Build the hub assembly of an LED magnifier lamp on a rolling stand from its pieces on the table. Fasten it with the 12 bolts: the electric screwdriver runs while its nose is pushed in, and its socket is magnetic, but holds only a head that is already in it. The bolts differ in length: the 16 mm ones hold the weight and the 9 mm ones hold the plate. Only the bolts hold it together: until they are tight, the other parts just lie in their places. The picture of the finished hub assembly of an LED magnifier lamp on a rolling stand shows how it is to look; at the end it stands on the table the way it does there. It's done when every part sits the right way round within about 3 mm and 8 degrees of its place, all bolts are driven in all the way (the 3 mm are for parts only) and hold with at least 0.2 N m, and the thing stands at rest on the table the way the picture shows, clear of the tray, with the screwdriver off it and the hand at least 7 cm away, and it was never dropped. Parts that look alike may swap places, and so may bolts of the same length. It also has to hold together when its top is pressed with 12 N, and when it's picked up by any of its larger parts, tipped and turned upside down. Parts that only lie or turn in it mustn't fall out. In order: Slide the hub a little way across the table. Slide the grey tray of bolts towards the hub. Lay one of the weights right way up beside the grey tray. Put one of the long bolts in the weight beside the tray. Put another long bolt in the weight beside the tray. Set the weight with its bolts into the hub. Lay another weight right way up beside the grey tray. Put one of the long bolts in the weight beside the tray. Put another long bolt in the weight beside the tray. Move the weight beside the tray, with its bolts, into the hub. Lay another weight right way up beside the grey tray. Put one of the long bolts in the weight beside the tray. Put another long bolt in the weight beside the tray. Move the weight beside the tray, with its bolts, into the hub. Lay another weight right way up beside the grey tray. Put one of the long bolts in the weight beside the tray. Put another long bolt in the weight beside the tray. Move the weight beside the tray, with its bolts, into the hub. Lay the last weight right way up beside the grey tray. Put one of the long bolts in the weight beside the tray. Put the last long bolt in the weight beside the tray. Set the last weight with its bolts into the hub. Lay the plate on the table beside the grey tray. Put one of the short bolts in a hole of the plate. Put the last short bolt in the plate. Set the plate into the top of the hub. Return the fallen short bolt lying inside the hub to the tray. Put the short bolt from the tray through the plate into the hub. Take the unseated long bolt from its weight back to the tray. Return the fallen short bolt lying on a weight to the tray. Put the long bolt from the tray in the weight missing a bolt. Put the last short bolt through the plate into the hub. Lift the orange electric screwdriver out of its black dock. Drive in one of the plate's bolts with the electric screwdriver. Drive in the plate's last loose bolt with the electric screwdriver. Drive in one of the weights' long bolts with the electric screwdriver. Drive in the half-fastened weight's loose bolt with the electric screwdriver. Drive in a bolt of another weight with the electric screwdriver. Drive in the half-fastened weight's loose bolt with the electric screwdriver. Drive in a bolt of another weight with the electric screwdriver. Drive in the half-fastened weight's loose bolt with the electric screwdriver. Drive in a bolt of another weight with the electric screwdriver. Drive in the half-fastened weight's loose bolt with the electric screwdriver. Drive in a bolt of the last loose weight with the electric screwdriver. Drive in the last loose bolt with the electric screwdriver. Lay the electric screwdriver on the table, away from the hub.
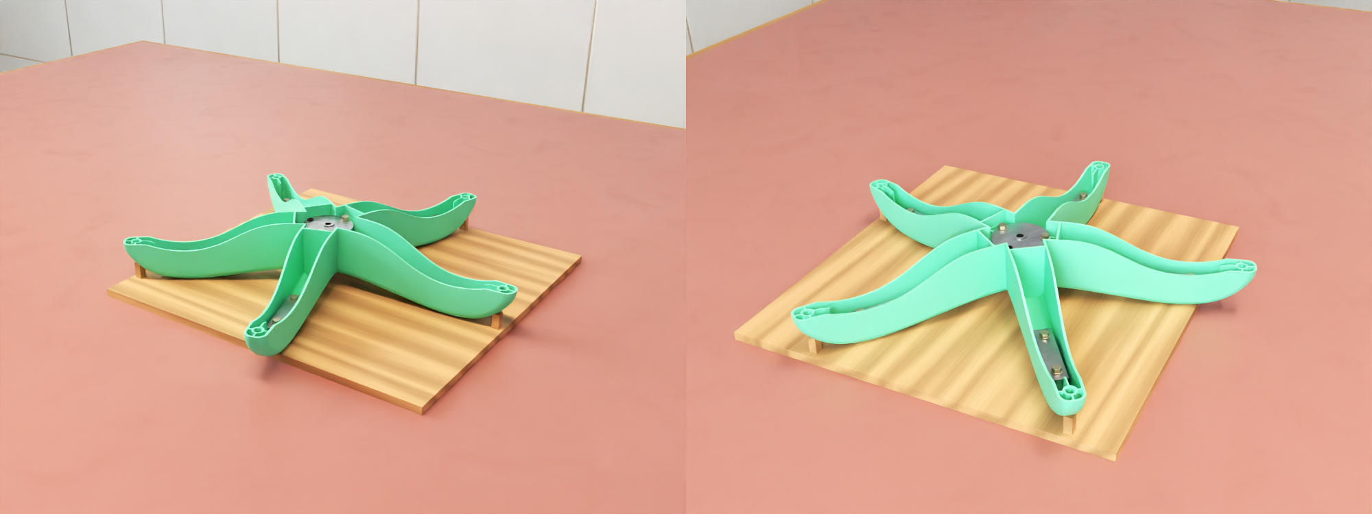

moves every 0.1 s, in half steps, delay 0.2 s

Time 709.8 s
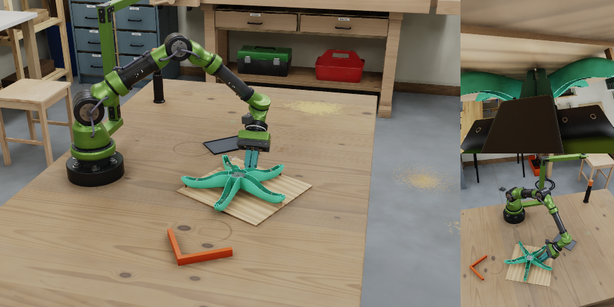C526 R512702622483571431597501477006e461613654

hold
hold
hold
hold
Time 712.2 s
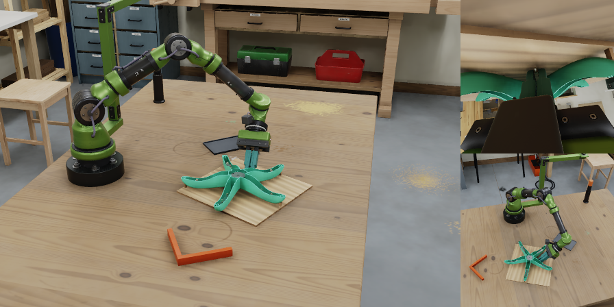C526 R512702622483571431597501477006e461613656

hold
hold
hold
hold
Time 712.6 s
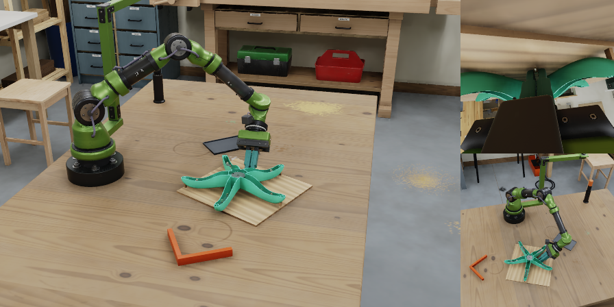C526 R512702622483571431597501477006e461613656

hold
hold
hold
hold
hold
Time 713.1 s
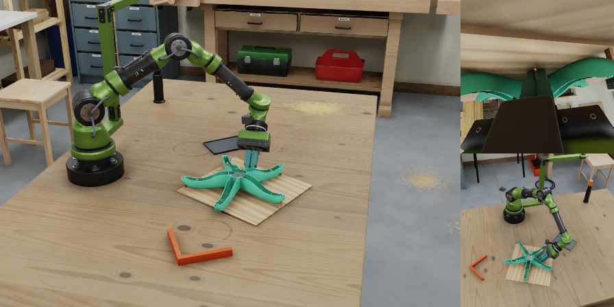C526 R512702622483571431597501477006e461613656

hold
hold
hold
hold
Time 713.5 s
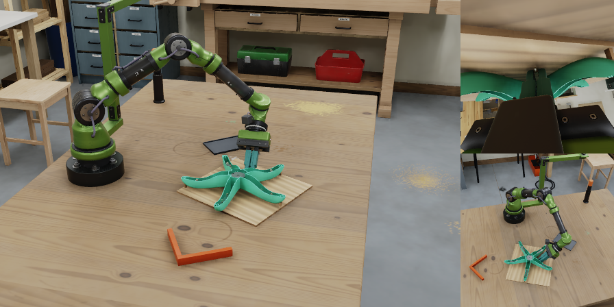C526 R512702622483571431597501477006e461613656

hold
hold
R500494500
R500474500
R500454507
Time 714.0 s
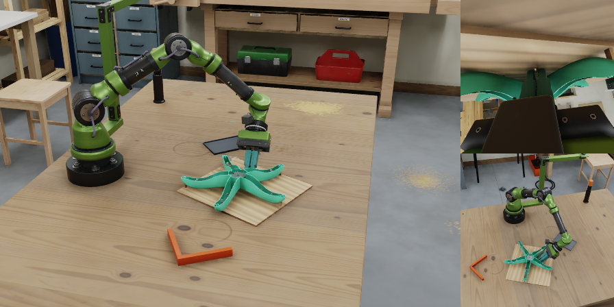C526 R512702622483571431597501477006e461613656

R496452528500498500500
R493462550500494500500
R489484574498492499500
R487502592500490500500
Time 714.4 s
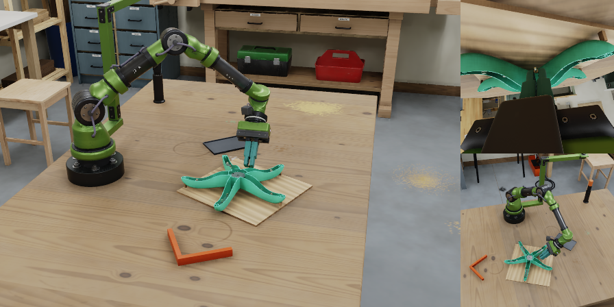C526 R512694625484571431598501478006e457609656

R487508599500490500500
R488508598500490500500
R486510596500490500500
R485510598500488500500
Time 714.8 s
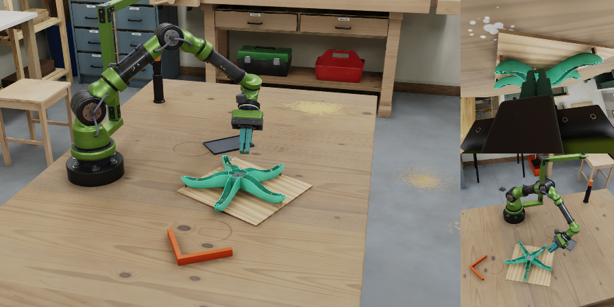C526 R509693644489571430599500485006e454608665

R487510599500488500500
R487510595500490500500
R486512589500490500500
R489516574500492500500
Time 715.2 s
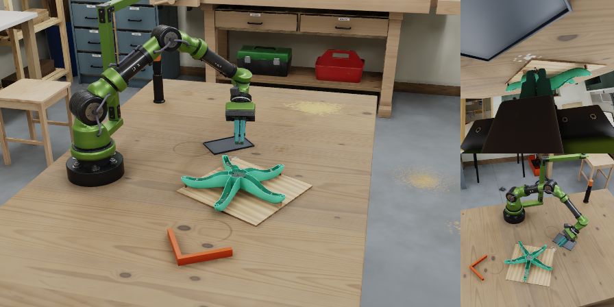C526 R505695669496571429600500495006e450614677

R493526546500494500500
R498530521
R500526507
R499516502
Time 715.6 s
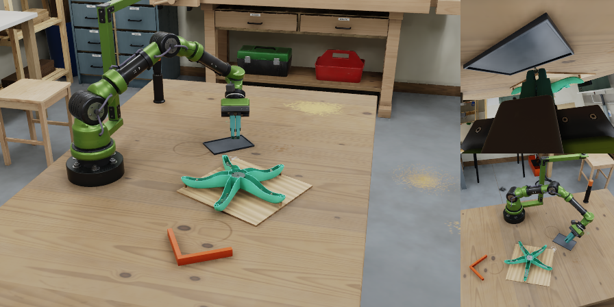C526 R503699682500570429600500500006e449619682

R500508500
R501502498502500501514
R501500498500500500506
R500500500500500500500
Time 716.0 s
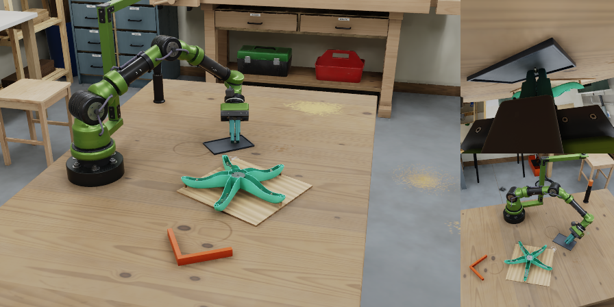C526 R503703683500571429600500500006e450622683

hold
hold
hold
hold
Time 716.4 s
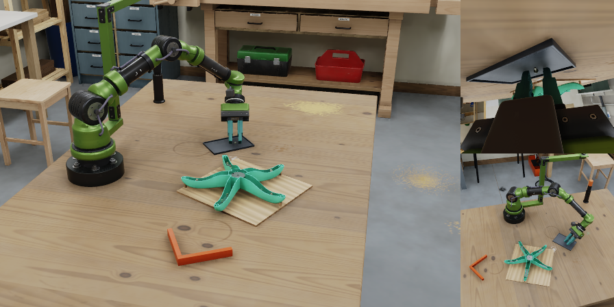C526 R503703682500571429600500500012e450622683

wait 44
R500494500
R500480500
R500466500500500500520
R500454500
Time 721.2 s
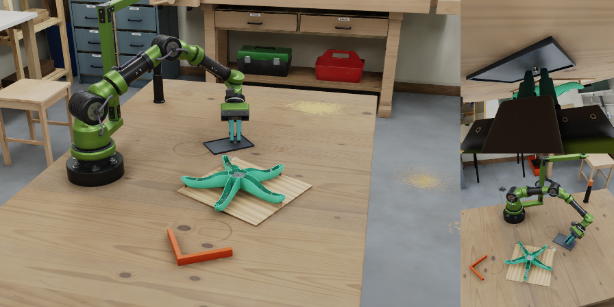C526 R503702682500571429600500500012e450621683

R500450500
R500456500
R500468500
R500484500
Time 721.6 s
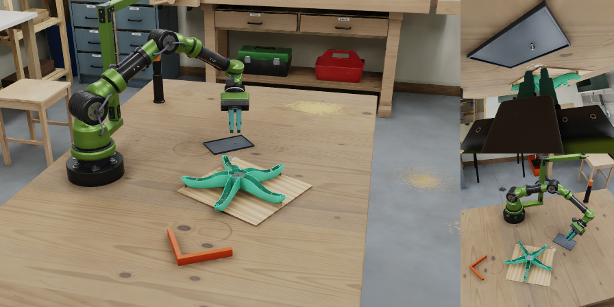C526 R503692683500571429600500500017e448616682

hold
hold
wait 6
Re494500506
hold
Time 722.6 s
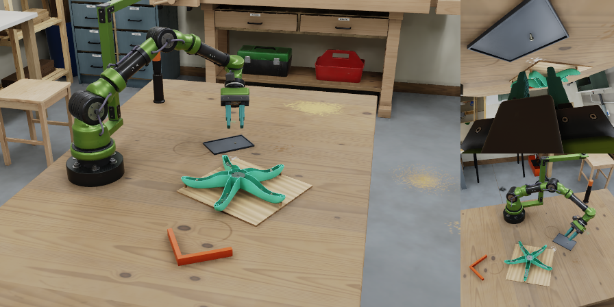C526 R503689682500571429600500500032e447614681

R497500498503504499500
R492504494507512497500
R484506492509524497500
R478508490513534494500
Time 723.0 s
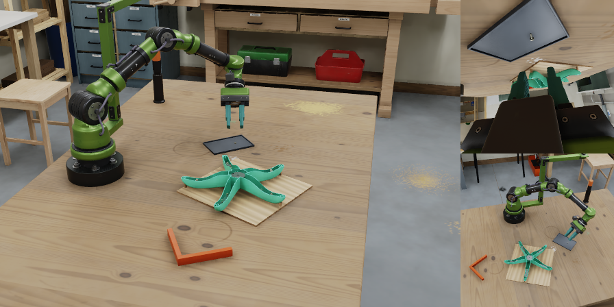C526 R503689682498572430600500497032e446614681

R473508489517544492500e504482479
R466508489519556493500
R463504494522566493500
R461502501523576494500e503470463
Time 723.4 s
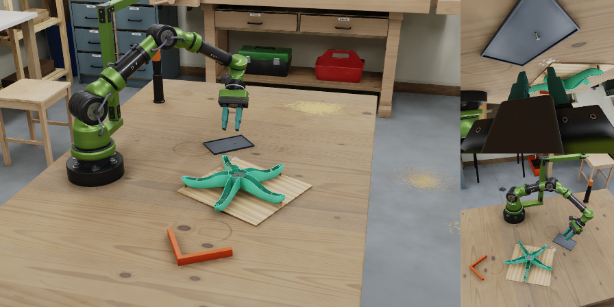C526 R497691680483579442595497469032e447610676

R461496508522584496500
R467488514521592497500
R472480520521598502500
R482472524519602508500
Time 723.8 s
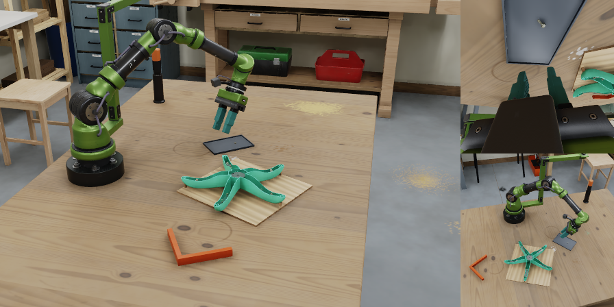C526 R489691680461588474560503420032e448603667

R493462529518604512500
R504454529518604517500
R515448527519602522500e486470452
R527442521519598525500
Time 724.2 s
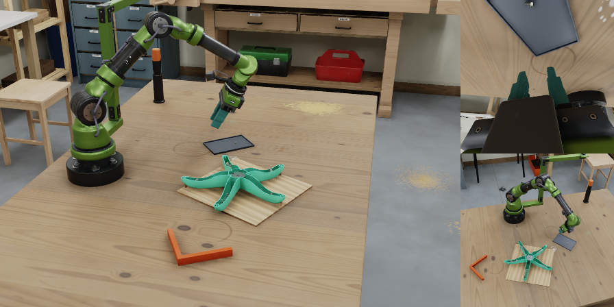C526 R485684686453586522486517402032e445596658

R534438513520592528500e480472458
R537438506522586529500
R539442499522576529500
R539446495522566529500e483484472
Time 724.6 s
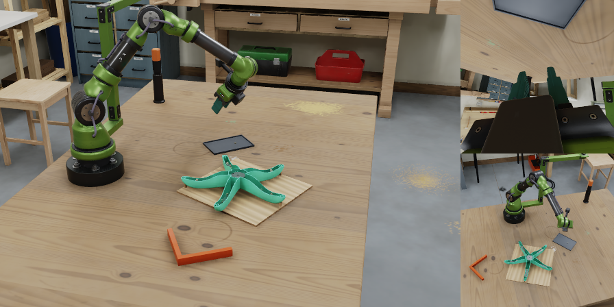C526 R491673690467573559428520434032e443591651

R537452488521554526500
R531460487518544519500
R524470489514534514500
R516480491511522509500
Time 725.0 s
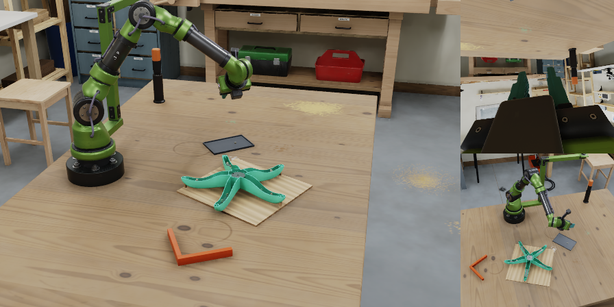C526 R499660689489557581402508482032e439587645

R508490496504510505500
hold
R500500500500500500500
hold
